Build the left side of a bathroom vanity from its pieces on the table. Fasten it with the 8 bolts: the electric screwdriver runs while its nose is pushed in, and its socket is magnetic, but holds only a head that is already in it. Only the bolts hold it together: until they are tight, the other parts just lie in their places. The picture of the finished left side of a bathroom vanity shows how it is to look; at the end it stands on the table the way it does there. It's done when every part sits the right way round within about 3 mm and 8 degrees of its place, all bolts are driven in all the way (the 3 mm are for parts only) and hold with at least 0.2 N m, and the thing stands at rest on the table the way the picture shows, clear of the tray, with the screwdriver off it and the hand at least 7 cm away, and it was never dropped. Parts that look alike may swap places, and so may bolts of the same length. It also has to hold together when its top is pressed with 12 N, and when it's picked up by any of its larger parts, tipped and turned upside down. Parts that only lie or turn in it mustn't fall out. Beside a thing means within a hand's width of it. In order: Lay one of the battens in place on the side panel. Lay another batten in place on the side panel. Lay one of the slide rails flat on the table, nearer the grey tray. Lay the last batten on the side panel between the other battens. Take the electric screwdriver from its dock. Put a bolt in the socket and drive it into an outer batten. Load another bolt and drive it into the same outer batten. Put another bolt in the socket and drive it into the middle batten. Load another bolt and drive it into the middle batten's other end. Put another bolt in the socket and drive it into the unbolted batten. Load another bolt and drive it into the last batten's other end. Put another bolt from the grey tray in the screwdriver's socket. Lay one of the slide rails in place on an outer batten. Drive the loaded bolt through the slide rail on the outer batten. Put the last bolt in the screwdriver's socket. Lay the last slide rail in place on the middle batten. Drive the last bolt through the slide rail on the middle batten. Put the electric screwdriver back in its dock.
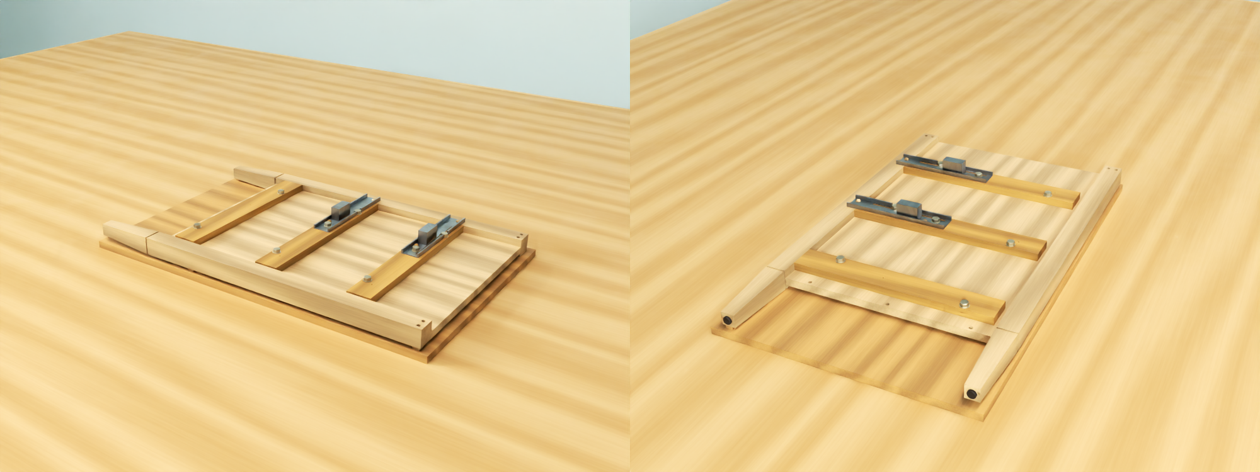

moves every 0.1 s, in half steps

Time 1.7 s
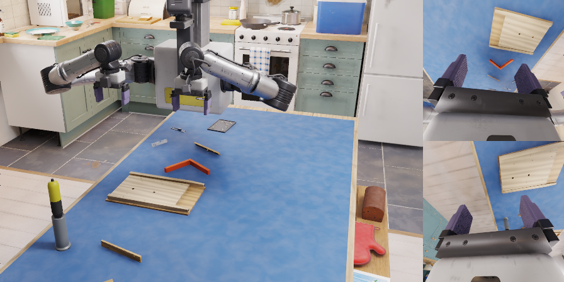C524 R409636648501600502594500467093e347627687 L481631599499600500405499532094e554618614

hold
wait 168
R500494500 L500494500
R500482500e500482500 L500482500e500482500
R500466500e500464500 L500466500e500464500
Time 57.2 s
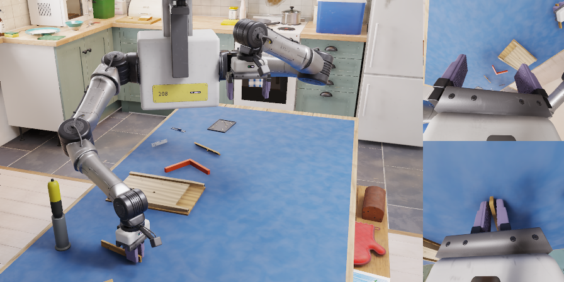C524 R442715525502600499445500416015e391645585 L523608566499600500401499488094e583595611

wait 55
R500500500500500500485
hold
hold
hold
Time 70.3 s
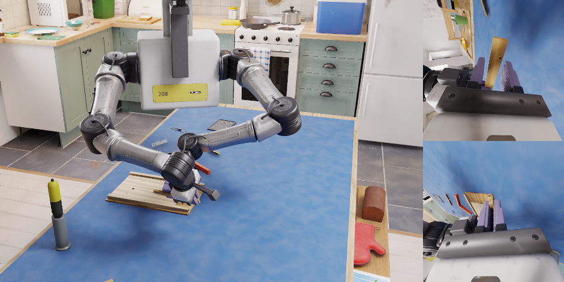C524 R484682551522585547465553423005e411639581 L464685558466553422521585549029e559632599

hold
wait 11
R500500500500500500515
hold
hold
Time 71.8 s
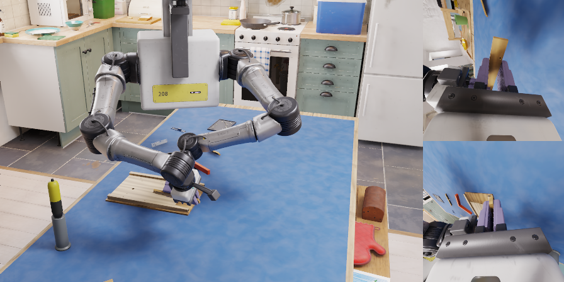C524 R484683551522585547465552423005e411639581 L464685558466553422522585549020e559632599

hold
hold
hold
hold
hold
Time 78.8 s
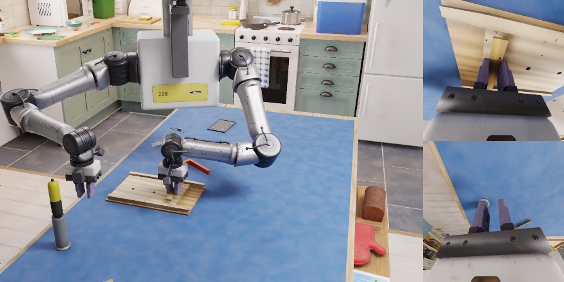C524 R400682562501600502599500484020e338629613 L463712608500600504405499532020e546670614

L499514498
L499512498502500499500
L501508497
L501504497
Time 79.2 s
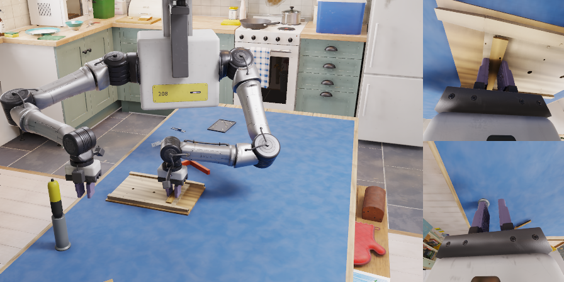C524 R400682562501600502599500484020e338629613 L463714608502600506405500532020e545671615

L498502496
L498500494498500501500
L498500496
L499502498498500501500
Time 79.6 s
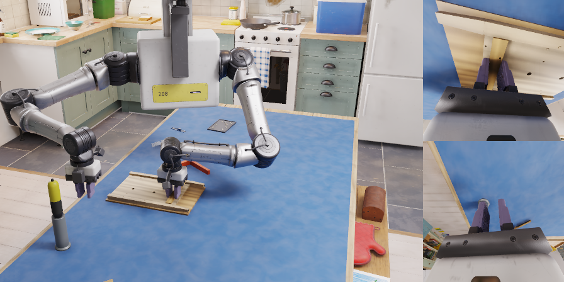C524 R400682562501600502599500484020e338629613 L463714607501600505405500532020e545671615

L499504498496500502500
L499506498494500502500
L499506498494500502500
L499504498494500501500
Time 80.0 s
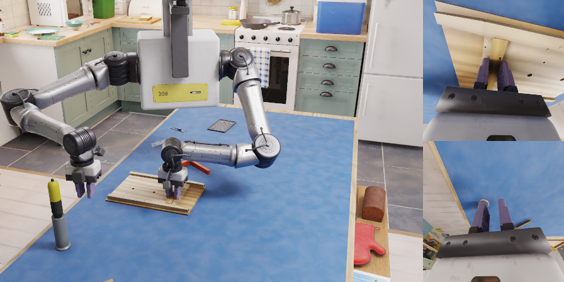C524 R400682562501600502599500484020e338629613 L463716607500600502405499532020e546671615

L500502500
L500502500498500501500
L500504500
L500504500
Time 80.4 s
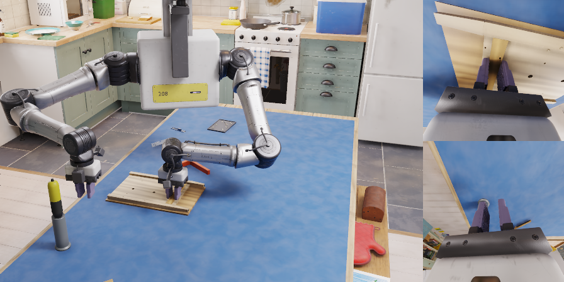C524 R400682562501600502599500484020e338629613 L463716607500600500405500532020e546672615

L500504500
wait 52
L500504500500500500514
L500504500500500500513
hold
L500502500
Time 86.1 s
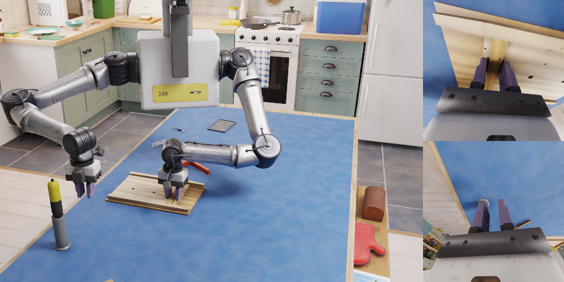C524 R400682562501600502599500484020e338629613 L463717607500600500405500532032e546672616

hold
hold
R503500497500502500524 L500494500
R509500492500510500500 L500478500
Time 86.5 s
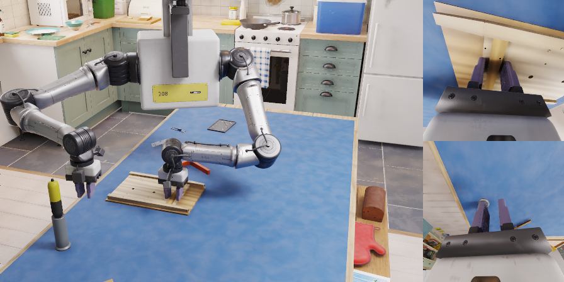C524 R401682561501600502599500484020e338629613 L463716607500600500405500532033e546672616

R520500485500520500500 L512466497
R531500476500530500500 L538460488
R541500469500540500500 L570468481
R550500463500546500500 L593482478
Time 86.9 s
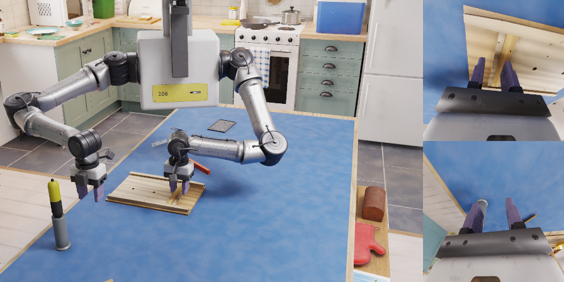C524 R407682556501600502593500462044e344631607 L471709604499600500405500532033e554668615

R553500460500548500500 L602492474e596468520
R551500461500550500500 L606496472
R546498465498546501500 L606496472
R538500471498538501500e538500471 L603496476
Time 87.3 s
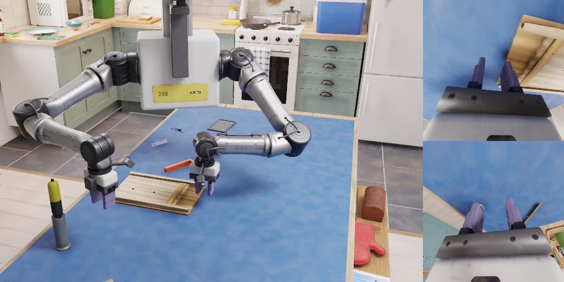C524 R417682549501600502576500435044e354634599 L491707599499600500405500532033e574661621

R530500478500530500500 L603496476
R522500484500520500500 L604494473
R513500490500512500500 L604494473
L605494475
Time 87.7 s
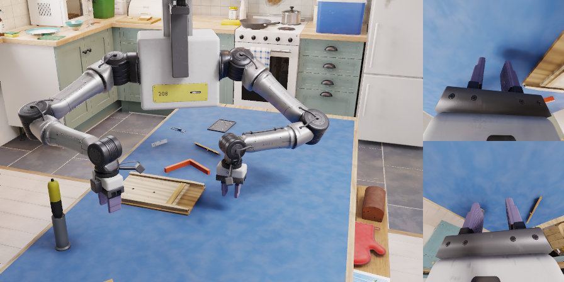C524 R423682544501600501560500420044e359634595 L517706593499600500405499532033e591653631

L603496476
L604496473
L606496472e546460541
L606496472
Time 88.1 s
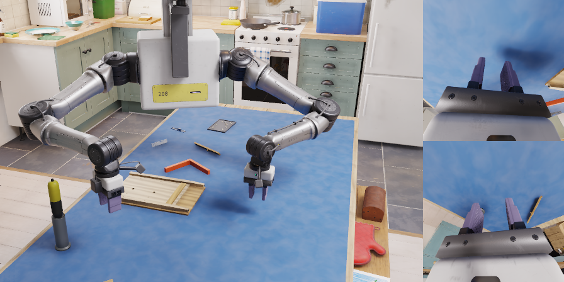C524 R423682544501600501560500420044e359634595 L540705587499600500405499532033e602645641

L598496475
L585498479
L569498483500500500500
L547498488
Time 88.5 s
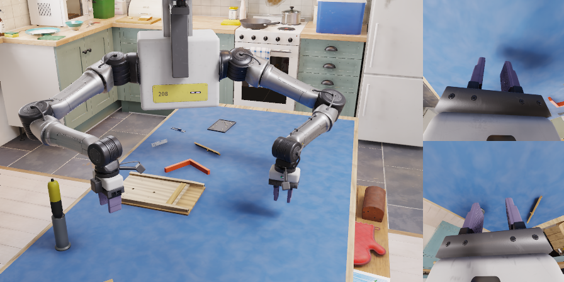C524 R423682544501600501560500420044e359634595 L557704582499600500405499532033e608640647

L527498493
hold
L502500499
hold
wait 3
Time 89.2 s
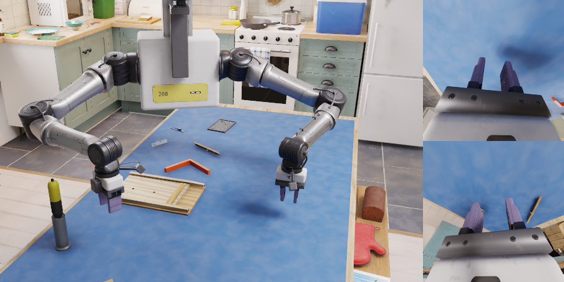C524 R423682544501600501560500420044e359634595 L562704581499600500405499532033e609640648

B507497500
B518492500
B530486500
B541481500
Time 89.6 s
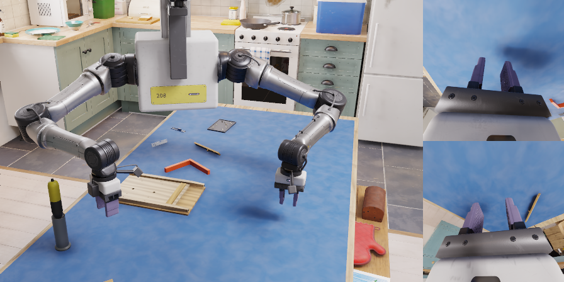C524 R421683537501600501560500420044e357634588 L560704574499600500405500532033e606640641

B549477500
B554474500
B556474500
B554475500
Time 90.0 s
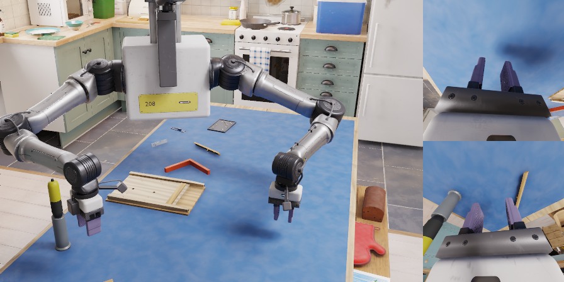C524 R413682513501600501560500420044e349634563 L552704550499600500405499532033e598640617

B548477500
B540481500
B530486500
B519492500
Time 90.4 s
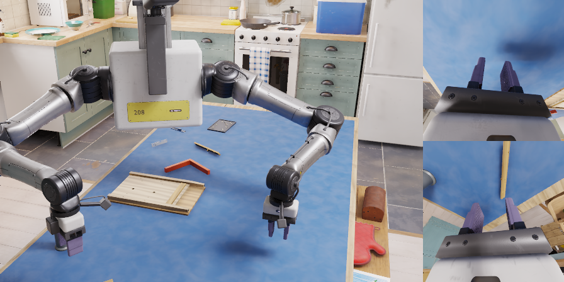C524 R406682493501600501560500420044e343634544 L545704530499600500405499532033e592640598

hold
hold
hold
hold
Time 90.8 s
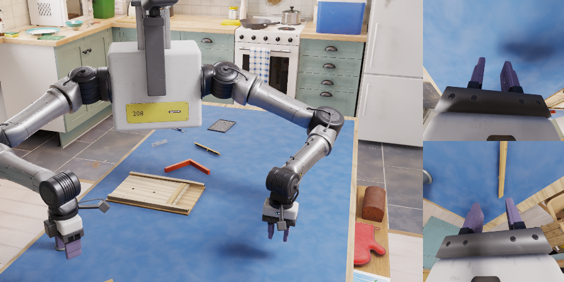C524 R406683492501600501560500420044e343634543 L545704529499600500405499532033e592640596

hold
hold
hold
hold
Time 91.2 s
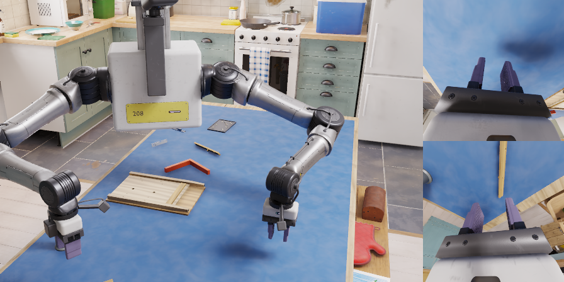C524 R406682492501600501560500420044e342634543 L545704529499600500405499532033e592640596

hold
hold
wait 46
R500500500500500500470
R499506498498500494500
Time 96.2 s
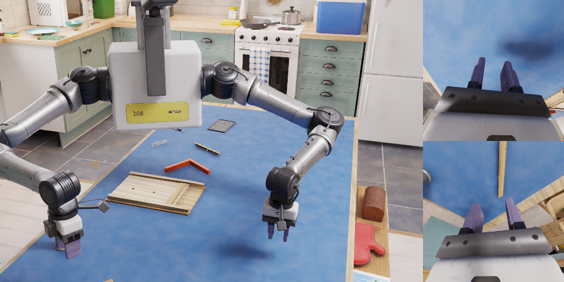C524 R406682492502600501560500420043e342634542 L545704529499600500405499532033e592640596

R497514499495500489500
R495528498491500478500
R494540496484500468500
R492550497480500459500
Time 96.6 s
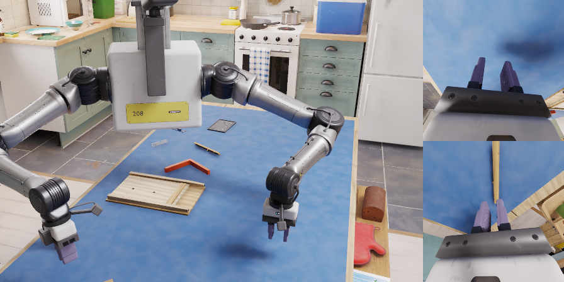C524 R405689491521598492559481421014e337638548 L545704529499600500405499532033e592640596

R491554495479500452500
R491554493478500449500
R490554491476500449500
R490552491478500455500
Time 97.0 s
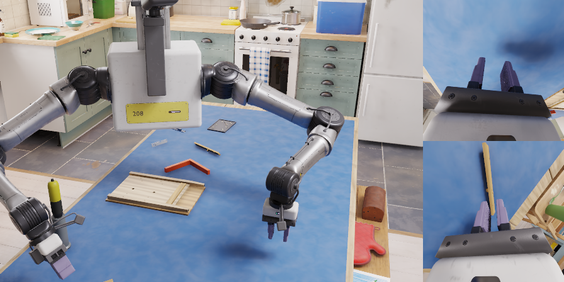C524 R403701490554581478546449427014e328646560 L545704529499600500405499532033e592640596

R493550490482500462500
R498544486486502473500
R503536486494502485500
R505528487
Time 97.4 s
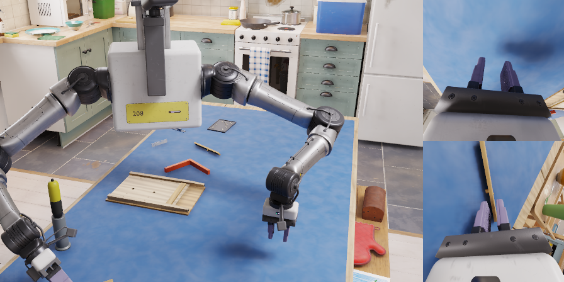C524 R402709487566569471536437431014e329654565 L545704529499600500405499532033e592640596

R507522491
R504514494
hold
hold
hold
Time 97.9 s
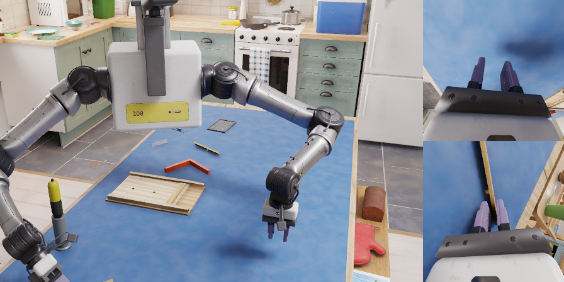C524 R403712486566569471536437431014e331656564 L545704529499600500405499532033e592640596

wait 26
R500498500500500500485
hold
R500498500
hold
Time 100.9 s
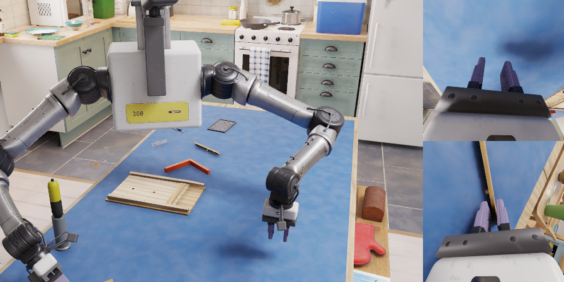C524 R403712486566569471536437431011e331656564 L545704529499600500405499532033e592640596

hold
hold
R500498500 L497500499500500500507
R500488500 L486496497500500504500
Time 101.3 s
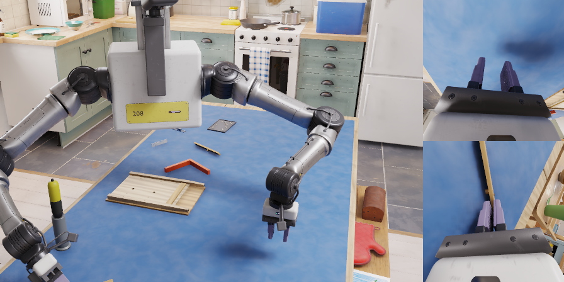C524 R403712486566569471536437431005e331656564 L545704529499600500405499532033e592640596

R503474501500498500500 L468490492499498509500
R514456503499492503500 L445482484497498514500
R529444507496484506500 L423474478496498521500
R552444510492470508500 L409468476498498525500
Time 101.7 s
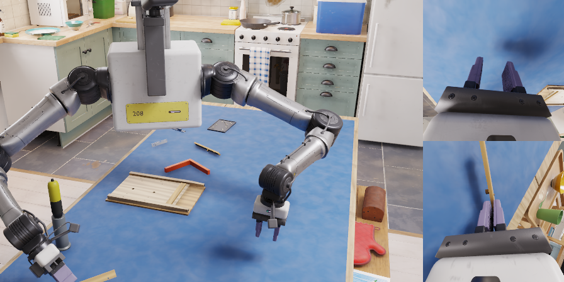C524 R407703487566570474541437435005e330652562 L533700526488599498406490531040e589642592

R574450514491458508500 L403466476498496527500
R583454517490454507500 L402464475497496528500
R586454518489452505500 L402464475497496528500
R584454518488452503500 L400466475497498529500e467512460
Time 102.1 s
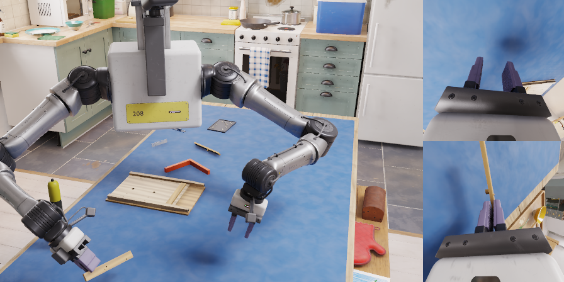C524 R423693490568572491563435457005e337651554 L511692520469595496409471529040e583646583

R584452518487452501500 L400466475497498529500
R584454518488452498500 L400466475498496527500
R580456520488454497500e556488458 L400466475498496527500
R570462516489460494500 L400466475497498529500
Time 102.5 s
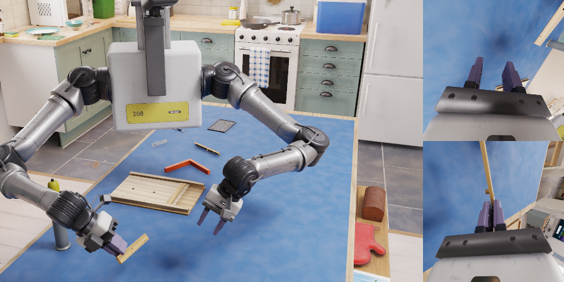C524 R441683494569572509573432489005e349649544 L489684515450586494416453527040e574649574

R558468512491468493500 L401466477497498529500
R541478509496478495500 L404468478498496527500
R525486507497486497500 L408474479499498524500
R511494504 L419492483499498518500
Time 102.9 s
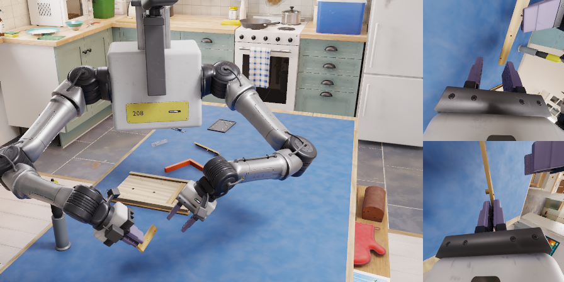C524 R451678496569570519571429506005e357648540 L468676510434574492427437527040e562654567

R503498501499498498500 L432508488499498513500
L454518494
L474520496499500503500
L488512498
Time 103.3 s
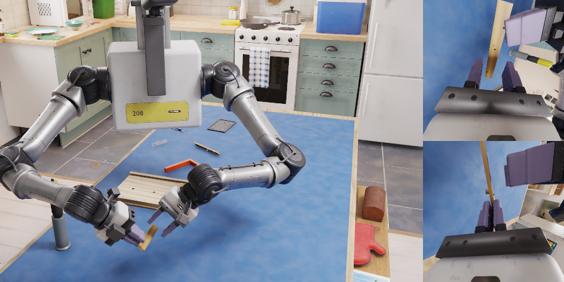C524 R451677496569570519570429507005e357649540 L456679508429570492431433526040e554658564

hold
hold
hold
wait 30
L497502499500500500494
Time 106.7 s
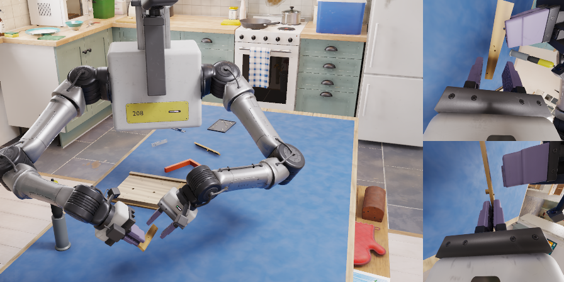C524 R451677496569570519570429507005e357649540 L456679508429570491431433526040e554659564

L493510499
L488516497498502501500
L484520498498502501504
L482518499
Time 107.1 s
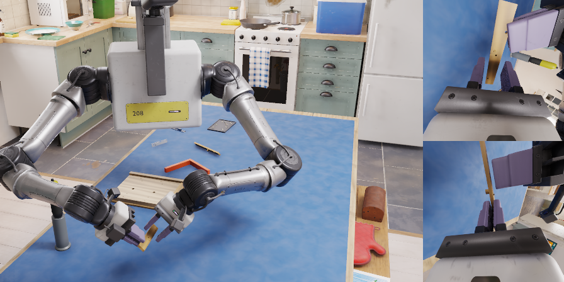C524 R451677496569570519570429507005e357649540 L453683507429570491431433528034e552660564

L487514499
L493508499
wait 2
L500500500500500500466
hold
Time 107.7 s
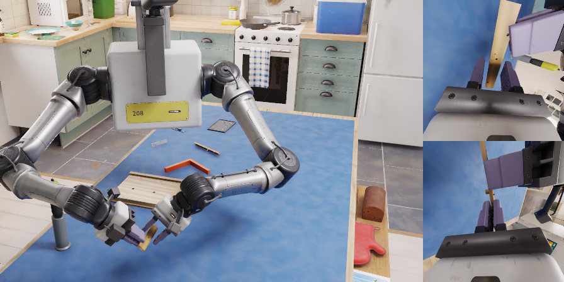C524 R451677496569570519570429507005e357649540 L452684507429570491431433528034e550661564

hold
hold
hold
L500500500
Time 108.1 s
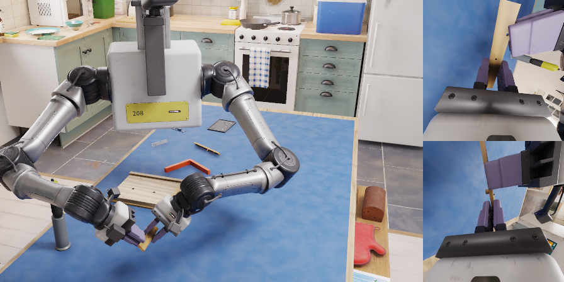C524 R451677496569570519570429506005e357649540 L452684507429570491431433528020e550661564

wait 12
R500500500500500500515
hold
hold
hold
hold
hold
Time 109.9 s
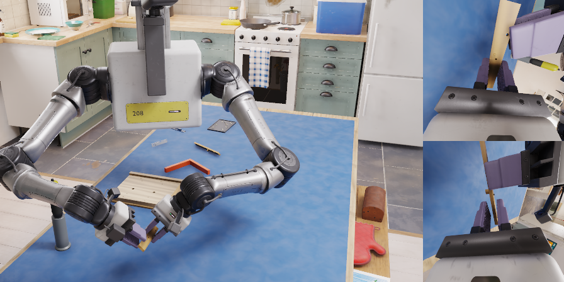C524 R451677496569570519570429507020e357649540 L452684507429570491431433528020e550661564

R498498501 L502498499
R490490498 L510488502
R478478494 L516482506502500495500
R459468491499500503500 L497498523508496479500
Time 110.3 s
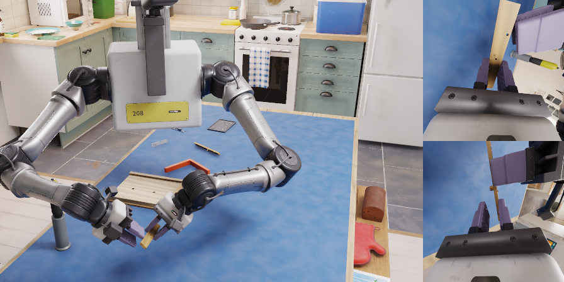C524 R450676496569570519570429507021e356647540 L453683508429570492431433528020e551660564

R440468491499500507500 L472518542515490463500
R419492500497500514500 L453532553517486454500e451474456
R405520508494500522500 L448540557517486447500
R401536512494500527500 L448542557516486445500
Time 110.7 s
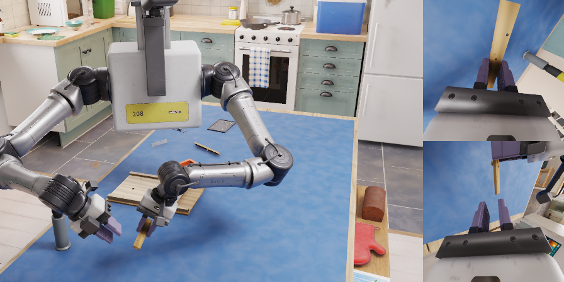C524 R432673496562577517577437508020e345643544 L446690518457590496410458513020e542655555

R398540511493500529500 L446538558515484448500
R396544512493500529500 L453532553513486453500
R397542514493500529500 L462526544509488461500
R399540513495500528500 L474518531505490472500
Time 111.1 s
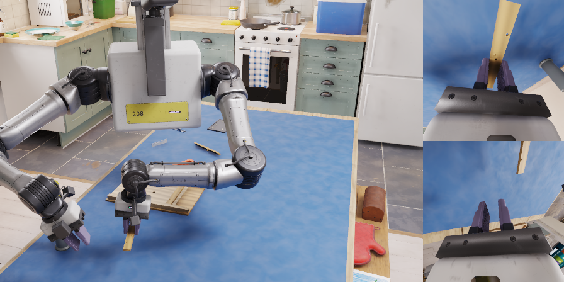C524 R410682498543589512589455511020e334640551 L437698530491600503400491501020e522653549

R399538513495500528500e457478532 L483512520503494481500
R398538511493500529500 L493506509502498490500
R398538511493500529500
R401540512493500529500 L500498500
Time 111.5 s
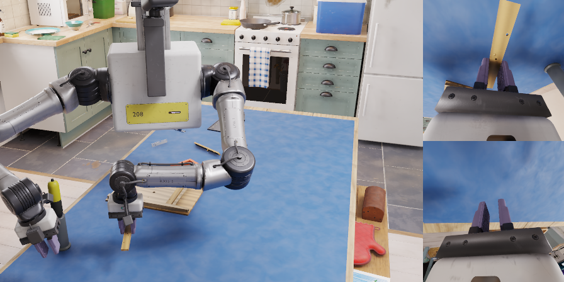C524 R388691501523597508596476513020e325636559 L435700532500600504400500498020e516653548

R403538511493500529500
R411532510494500527500
R424526511496500521500
R447520508496500515500
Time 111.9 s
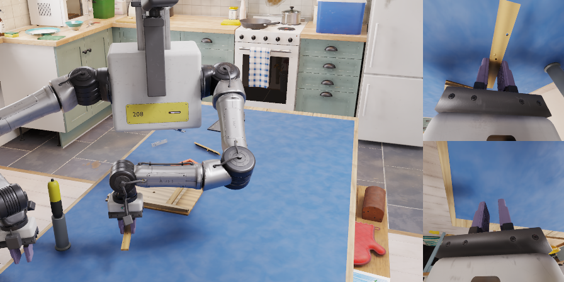C524 R370697503506600504599494513020e319634566 L435700532500600504400500498020e516653548

R465514504498500510500
R483506501
hold
hold
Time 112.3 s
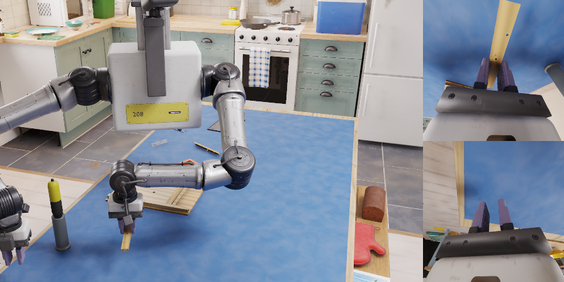C524 R364700504500600502599500513020e318634567 L435700532500600504400500498020e516653548

hold
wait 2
B496501497
B488505491
B478511483
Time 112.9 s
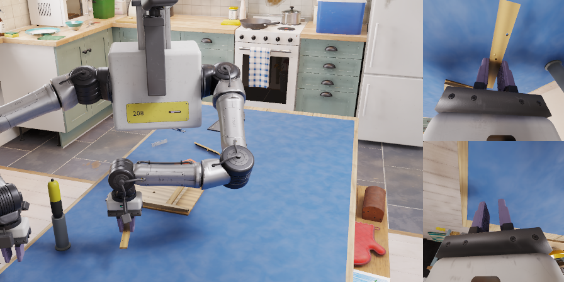C524 R362699509500600502599500511020e317634571 L434699535500600504400500500020e515653550

R503504507500500500500 B467515476
B457518470
B449521464
B444522460
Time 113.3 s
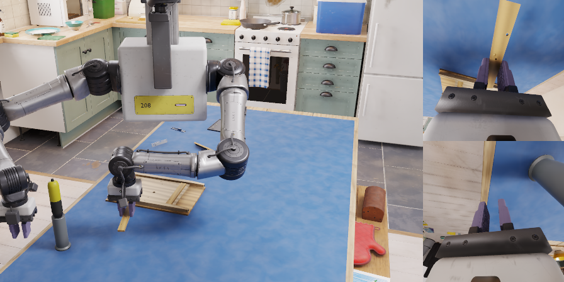C524 R357700539500600502600500502020e318634601 L430700558501600504400500510020e513653563

B440521457
B438519457
B439517458
B442514460
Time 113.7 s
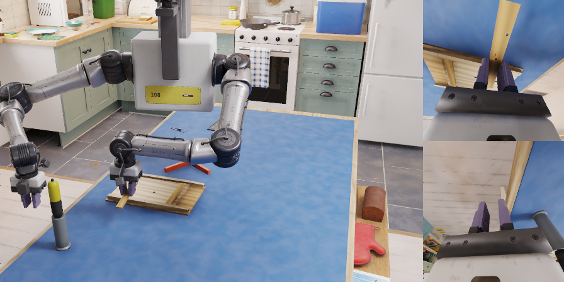C524 R351700580501600502599500489020e321634647 L426700590501600504403500522020e509653583

B447511463
B455508469
B464506475
B474504482
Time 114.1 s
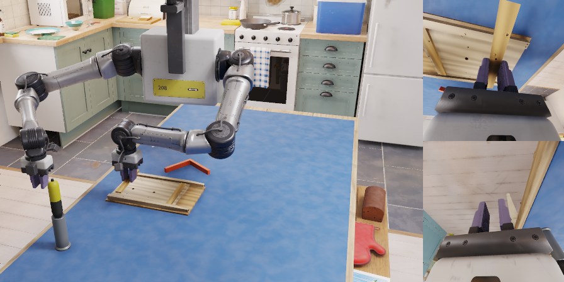C524 R348700609501600502598500480020e324634681 L424700612501600504405500531020e506653599

B486501490
hold
hold
hold
